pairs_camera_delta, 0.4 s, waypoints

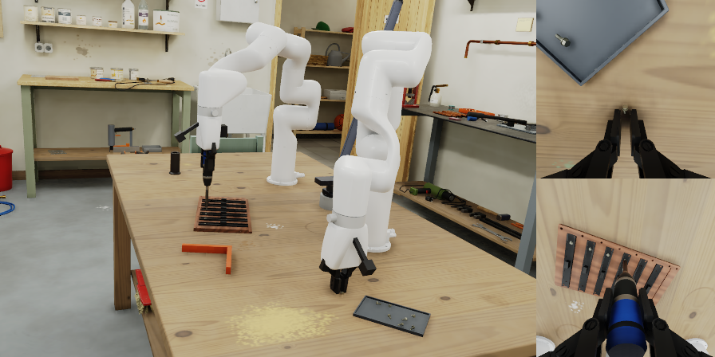R -191 -53 1593, -8 96 28, -41 -28 87, 31. L 167 241 1180, -9 95 30, -90 5 -42, 11. Camera 560, 7 -96 -27

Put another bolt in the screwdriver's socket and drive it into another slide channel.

R: position x=+0 y=-1 z=+0 grip=-31 | L: position x=+1 y=+2 z=+1 grip=-6
